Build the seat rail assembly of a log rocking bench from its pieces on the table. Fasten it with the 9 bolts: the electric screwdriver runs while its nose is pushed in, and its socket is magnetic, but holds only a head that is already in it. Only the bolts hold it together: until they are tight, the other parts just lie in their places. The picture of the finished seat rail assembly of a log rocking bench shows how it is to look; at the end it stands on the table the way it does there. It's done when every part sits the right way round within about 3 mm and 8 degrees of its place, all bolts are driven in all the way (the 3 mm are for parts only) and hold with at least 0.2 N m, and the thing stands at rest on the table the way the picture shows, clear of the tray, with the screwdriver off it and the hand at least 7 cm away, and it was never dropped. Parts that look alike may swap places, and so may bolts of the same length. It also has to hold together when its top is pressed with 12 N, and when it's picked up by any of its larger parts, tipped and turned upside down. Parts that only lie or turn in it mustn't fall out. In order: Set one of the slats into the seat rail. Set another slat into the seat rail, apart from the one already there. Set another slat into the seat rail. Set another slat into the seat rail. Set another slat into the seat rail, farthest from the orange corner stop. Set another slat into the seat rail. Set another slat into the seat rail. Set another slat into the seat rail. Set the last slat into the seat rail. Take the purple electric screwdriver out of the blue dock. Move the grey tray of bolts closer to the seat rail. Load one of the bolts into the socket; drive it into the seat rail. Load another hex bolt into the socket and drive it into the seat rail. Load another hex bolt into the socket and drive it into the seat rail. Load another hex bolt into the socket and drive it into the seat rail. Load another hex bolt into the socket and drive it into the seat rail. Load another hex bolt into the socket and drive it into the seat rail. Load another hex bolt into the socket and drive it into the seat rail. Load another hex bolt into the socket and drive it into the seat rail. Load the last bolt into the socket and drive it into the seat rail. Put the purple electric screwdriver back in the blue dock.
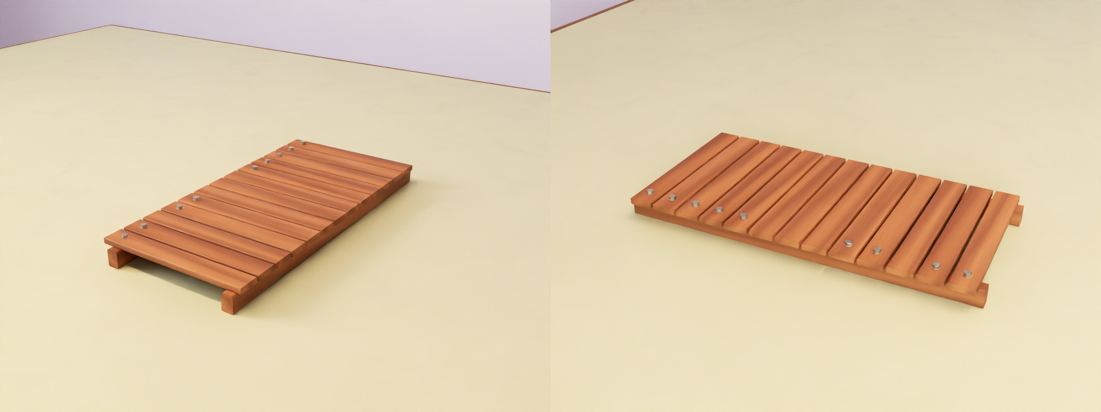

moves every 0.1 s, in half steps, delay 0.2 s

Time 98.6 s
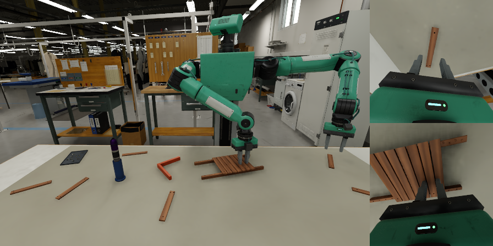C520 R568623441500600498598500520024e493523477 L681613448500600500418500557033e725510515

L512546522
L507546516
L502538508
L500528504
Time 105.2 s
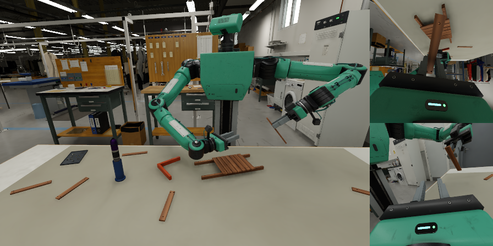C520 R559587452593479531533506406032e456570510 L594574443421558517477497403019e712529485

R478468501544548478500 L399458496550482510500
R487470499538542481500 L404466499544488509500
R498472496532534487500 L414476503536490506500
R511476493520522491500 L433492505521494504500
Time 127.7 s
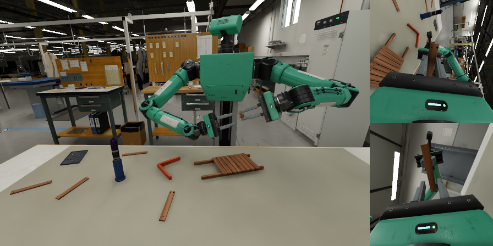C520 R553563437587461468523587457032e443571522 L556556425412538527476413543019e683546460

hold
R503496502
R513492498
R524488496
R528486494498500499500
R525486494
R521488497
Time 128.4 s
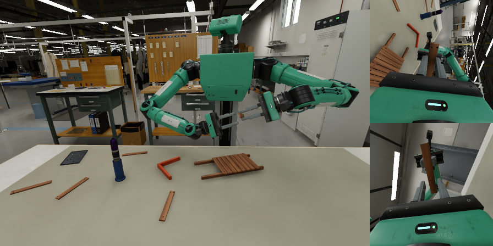C520 R557562436587461468523587457032e445572520 L556556425412538527476413543019e683546460

R515490498
R508492498
R504494500
hold
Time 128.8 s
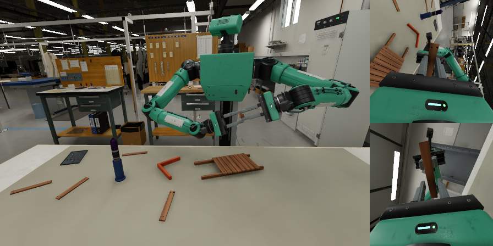C520 R561560435586461468524587457032e448572518 L556556425412538527476413543019e683546460

hold
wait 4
R498500503
hold
hold
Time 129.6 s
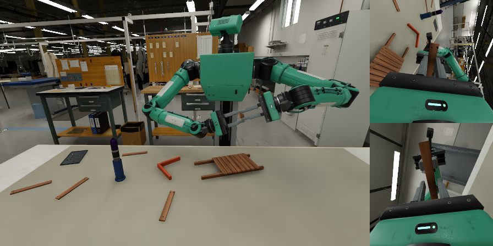C520 R561559435586461468524587457032e448572518 L556556425412538527476413543019e683546460

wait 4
R498498503500498500468
hold
R499498502
hold
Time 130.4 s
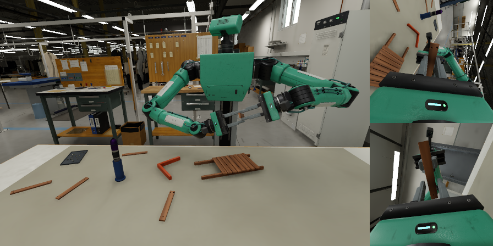C520 R561560435587461469524587457020e448572518 L556556425412538527476413543019e683546460

hold
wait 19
L500500504500500500514
L500500504500500500513
L499498502
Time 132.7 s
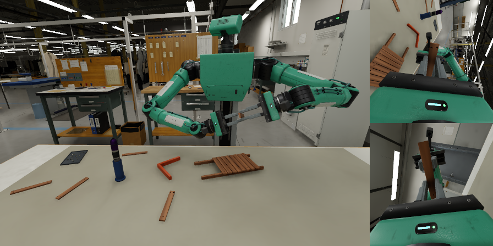C520 R561560435587461469524587457020e448572517 L556556425412538527476413543030e683546460

hold
hold
hold
R499502506493500503500 L507494500
R494514513482498506500 L526486495e513488506
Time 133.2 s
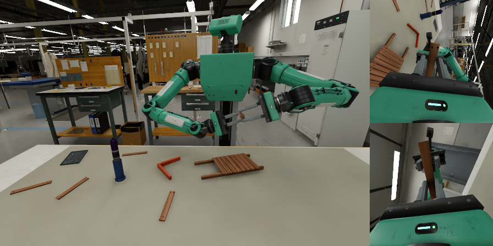C520 R561560435587461469524587457020e448572517 L556556425411538527476413543032e683546460

R501524517468492510500 L546482491495504497500
R516532519449488518500 L557480491489512488500
R528534520437484522500e531480453 L567488495480520476500
R531536519431480523500 L578500504469528462500
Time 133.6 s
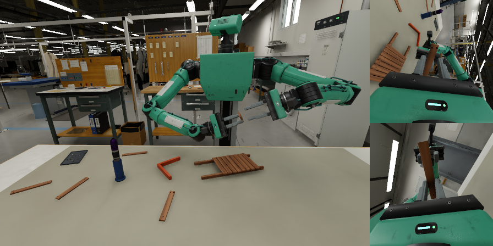C520 R562564438591462482520576439020e449571515 L564554423414542529475415547032e687542461

R531534519430478522500 L582512511462532451500
R528534520430478522500e540470447 L580520519461532445500
R525532520431476521500 L579524521460528442500e505450496
R524532518430474522500 L579526521460524440500
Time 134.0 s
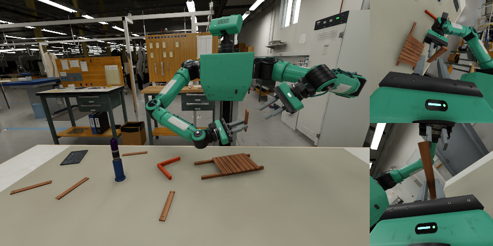C520 R569572441596476512522541411020e457566505 L581556425439573531464440572032e689532461

R523532516432472522500 L581526522460520440500
R521534515432472522500 L582528523463514439500
R520534513434470523500 L578524522467508447500
R520534513433468524500e537448455 L562518522476504459500
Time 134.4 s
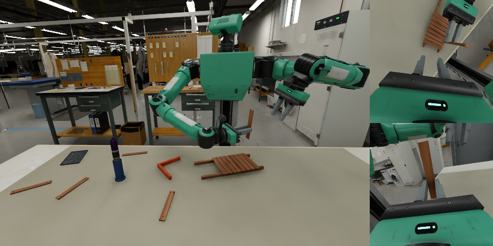C520 R574580444593503537537498407020e466557495 L598562428479597512458480589032e692524462

R519536512435466525500 L543510517484502473500e508490505
R517536511436464526500e539442460
R515534507439464526500 L502498504
R514534504438464528500 L498498503
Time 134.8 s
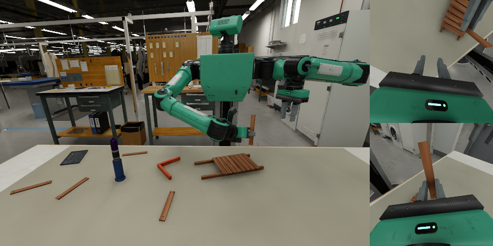C520 R578588446578540549562467429020e473547487 L608564431500600500458500591032e694522464

R514538504440462529500
R514536504441462531500
R515536502443462535500e554430474
R514538500444462538500
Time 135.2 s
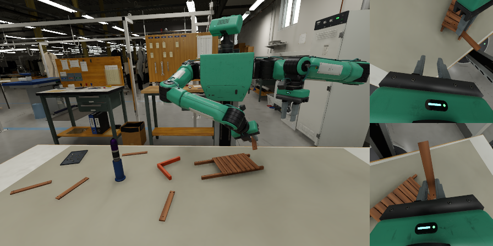C520 R581596446553574541585458466020e481534481 L608564431500600500458500591032e694521464

R513540498446464537500
R511544497447464540500
R508544495451468540500
R503540495460474534500
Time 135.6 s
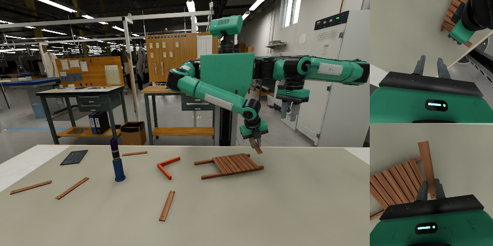C520 R584605446520597517598479506020e495520477 L608564431500600500458500591032e694521464

R498540496471482524500e560480498
R498542499485492512500
R499536502e513534498
R499518502
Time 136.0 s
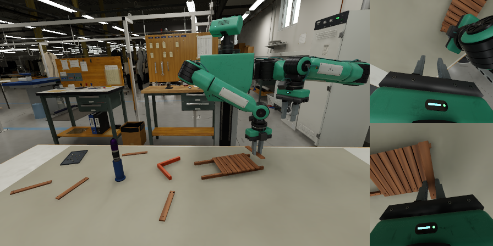C520 R585615444500600497598500521020e508515476 L608565431500600500458500591032e694523464

hold
hold
hold
hold
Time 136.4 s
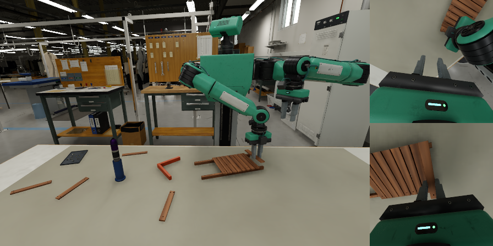C520 R585617444500600497598500521020e507519476 L608564431500600500458500591032e694522464

hold
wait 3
R498500503500500500506
R498508503
R498514503
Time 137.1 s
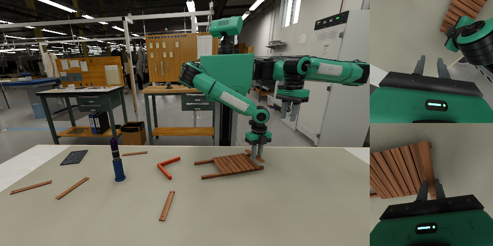C520 R585617444500600497598500521020e507519476 L608564431500600500458500591032e694522464

R499514502502500501500e500526500
R499512502 Le498502499
R499510502e494532501
R499504502
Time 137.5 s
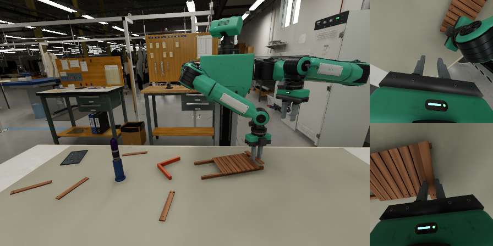C520 R585621445500600498598501521020e508522476 L608565431500600500458500591032e694523464

R499510506
R499502502
R501504503
R499502502
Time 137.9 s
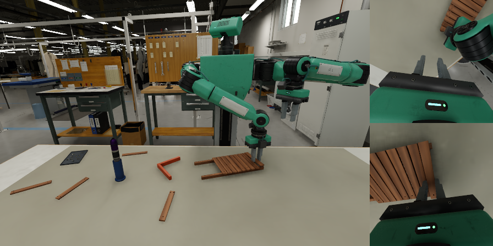C520 R585622444500600498598501521020e507525476 L608564431500600500458500591032e694523464

hold
hold
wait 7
R499500502498500499515
R499500502498500499504
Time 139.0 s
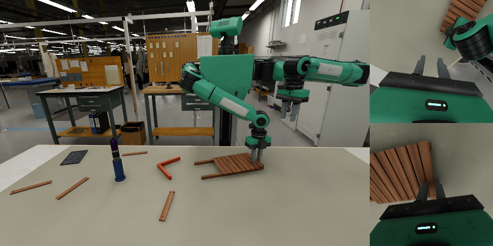C520 R585623444500600498598501521020e507526476 L608564431500600500458500591032e694523464

hold
R498498503500500500497
L499498502
R499498502500500500497
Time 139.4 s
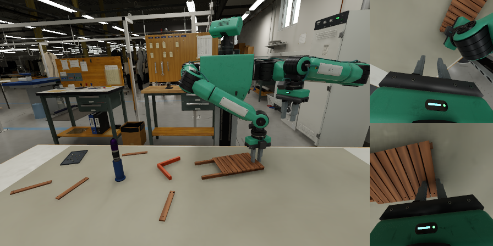C520 R585623444500600498598500521031e507526476 L608564431500600500458500591032e694523464

R499498502
R499498502500500500497
hold
hold
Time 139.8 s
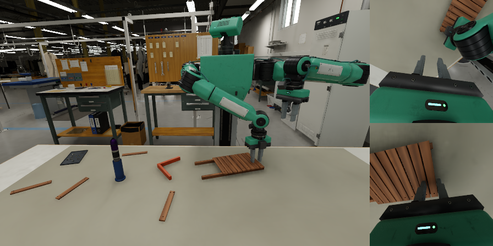C520 R585623444500600498598501521025e507526476 L608564431500600500458500591032e694523464

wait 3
R499498502500500500503
hold
hold
R500498504498500499497
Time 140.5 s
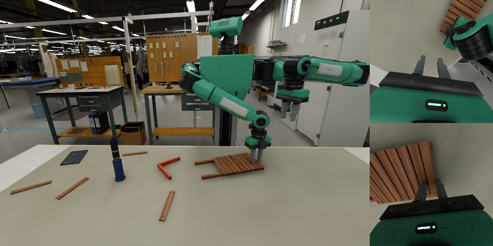C520 R585623444500600498598501521029e507526476 L608564431500600500458500591032e694523464

hold
hold
hold
hold
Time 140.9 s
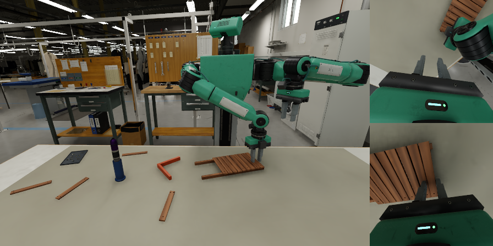C520 R585623445500600498598500521026e507526476 L608564431500600500458500591032e694523464

hold
R499498502500500500503
R499498502500500500503
R499498502500500500497
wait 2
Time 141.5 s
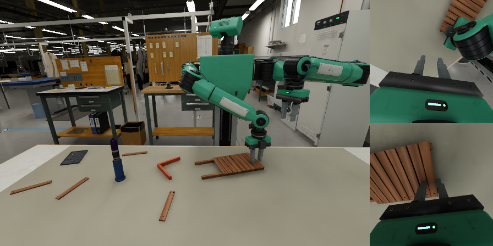C520 R585623444500600498598500521026e507526476 L608564431500600500458500591032e694523464

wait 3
R499498502500500500503
R499498502500500500503
R498498503500500500497
hold
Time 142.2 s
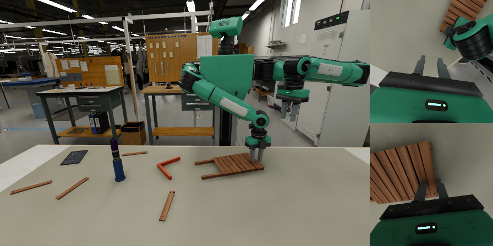C520 R585623444500600498598500521029e507526476 L608564431500600500458500591032e694523464

hold
R499498502
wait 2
R499498502500500500503
hold
R499498502500500500497
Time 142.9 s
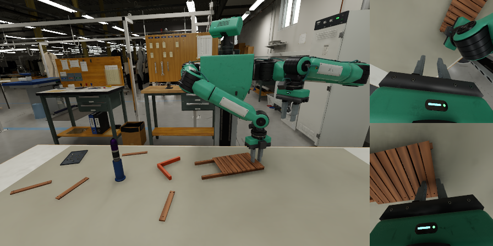C520 R585623444500600498598500521026e507526476 L608564431500600500458500591032e694523464

hold
hold
hold
hold
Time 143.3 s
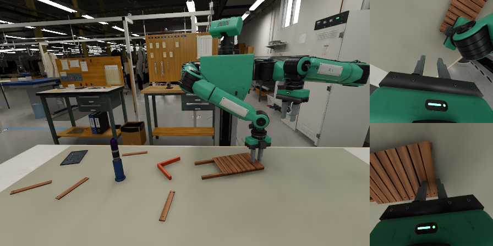C520 R585623444500600498598501521026e507526476 L608564431500600500458500591032e694523464

hold
R498498503498500499503
hold
R499498502500500500497
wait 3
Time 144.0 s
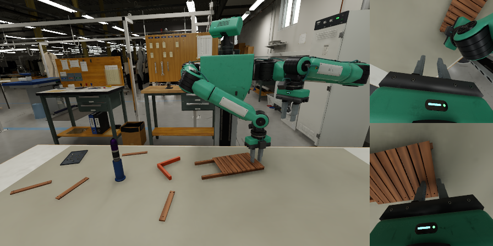C520 R585623444500600498598500521024e507526476 L608564431500600500458500591032e694523464

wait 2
R498496503 L498496503
R498480503 L500482504
R499460502 L501466503
R499446502 L499452502
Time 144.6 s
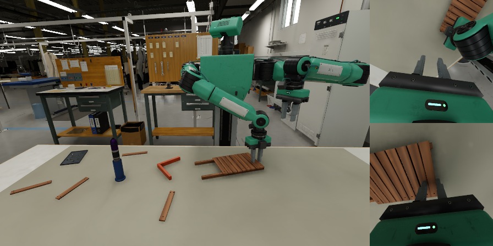C520 R585622445500600498598500521024e507525476 L608564431500600500458500591032e694522464

R499438502 L499446502
R499444502 L499450502499500497500
R501456503 L499462502e494482494
R501476503 L499478502
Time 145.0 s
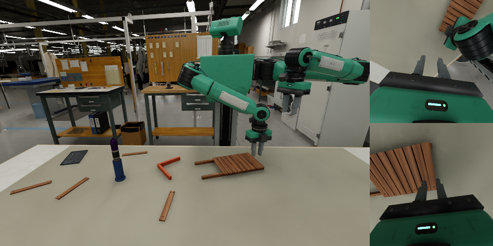C520 R585611444500600498598500521024e504518476 L608554431500600500458500591032e693519463

R499490502
hold
hold
hold
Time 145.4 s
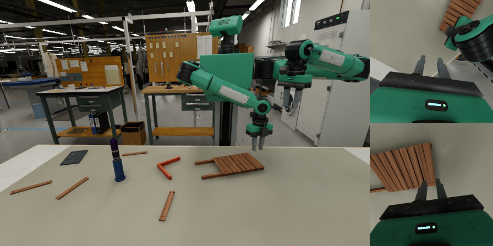C520 R585607445500600498598500521024e504516476 L608551431501600500458500591032e693518462

L498496503
B500499501
B500495508
B499486520
B499476535
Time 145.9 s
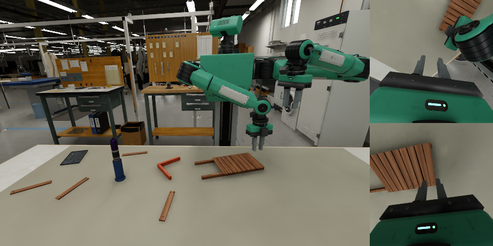C520 R585607444500600498598500521024e504516475 L609551431501600500458500591032e693517463

B499466548
B500459559
R496498502 B500453568
B500450573
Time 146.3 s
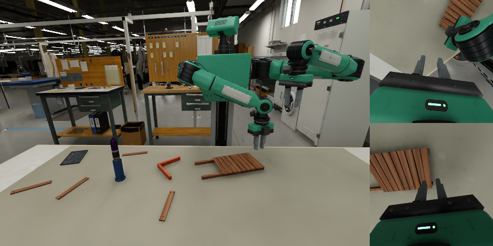C520 R589607450500600498595500532024e505515471 L614551440501600500448500585032e693517484

B500450574
B501451573
B500454568
B500459560
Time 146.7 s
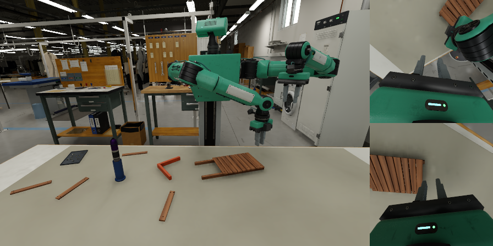C520 R594607462501600498586500551024e509516464 L621551457501600500431501572032e690517517

B499467549
B499475536
B499485521
hold
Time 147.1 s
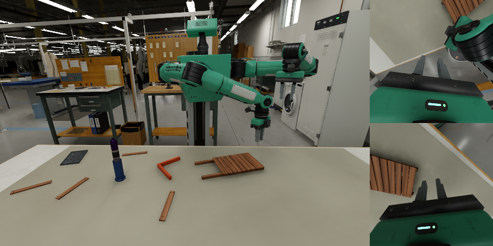C520 R597607471501600498576500565024e512516460 L624551470501600500420501560032e683518540

hold
hold
hold
hold
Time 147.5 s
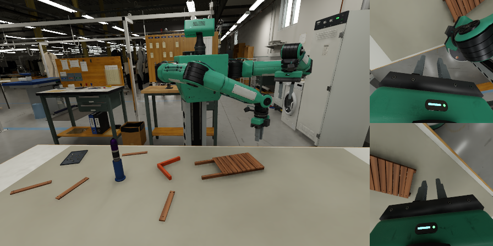C520 R598607472501600498574500567024e512516460 L625551472501600500418500558032e682518542

hold
hold
hold
hold
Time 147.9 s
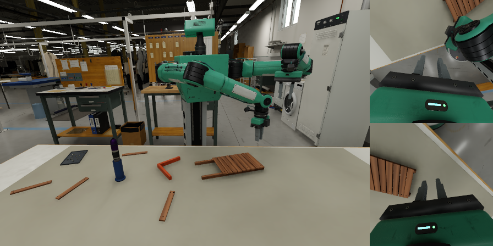C520 R597607472501600498575500567024e512515460 L624551473501600500419501558032e682517541

hold
hold
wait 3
R487498494500502500500
R469498481500504500500
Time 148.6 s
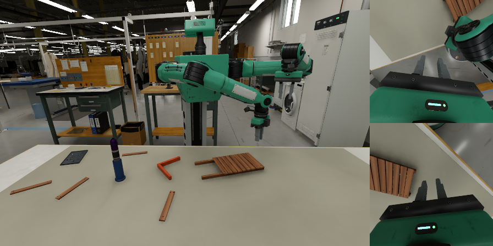C520 R597607472501600498575500567024e512515460 L625551472501600500418500558032e682517541

R451496465500506500500
R437496454500510500522
R427496447502514501500
R419496440501516503500
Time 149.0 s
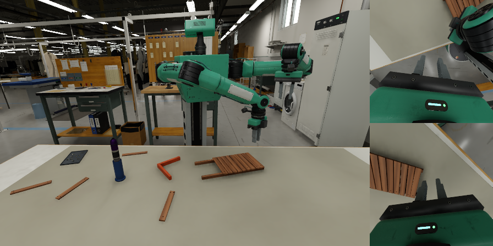C520 R588607466501600498578501563025e503514456 L624551472501600500418500558032e682517541

R416496438501516503500
R415496440500516500500
R415496440500518500500e427488485
R411494438501520503500
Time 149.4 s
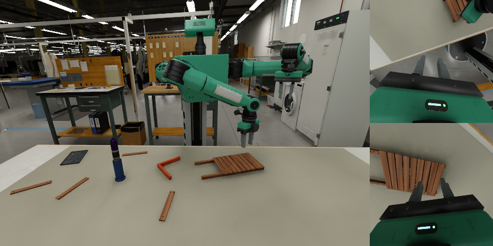C520 R572606453500600499584501554046e487512451 L625551472501600500418500558032e682517541

R413496439501522503500
R413498439502522501500
R414498437500522500500
R414498437500522500500
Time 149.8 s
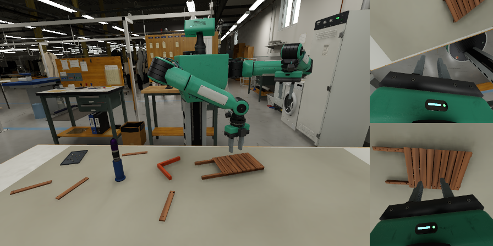C520 R553606439499600500592501540046e470510449 L625551473501600500418500558032e682517542

R414498437500522500500e438498501
R416498438500522500500 Le498504496
R416496438500522500500e445500506
R413498439500522500500 Le499506494
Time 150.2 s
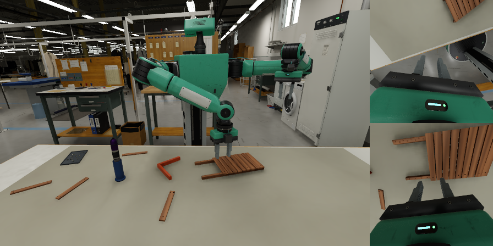C520 R536606426499600500597501524046e455510449 L624551472501600500418501558032e682517542

R416494438500522500500
R417502441500522500500
R418494439498520499500
R417494441500520500500
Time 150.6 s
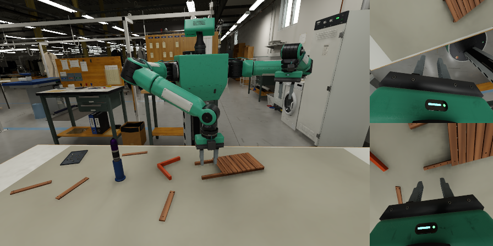C520 R520606414499600501599501510046e446510451 L624551473501600500418500558032e682517542

R418494439500520500500
R418496439498518499500
R418498439497518501500e479508508
R415500440499516502500 Le498502496
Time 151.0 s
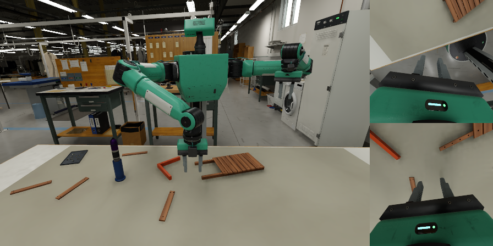C520 R501605399500600500600500494046e435512454 L624551472501600500418500558032e682517542

R423504443500514500500e489518503
R427510447498512499500 Le499494497
R448524463498508499500
R473538483
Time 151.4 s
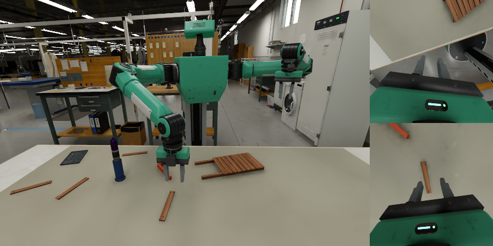C520 R484606386500600500599500483046e431515455 L624550472501600500418501558032e682516542

R494528494499502502500
hold
hold
R498498503498500499500
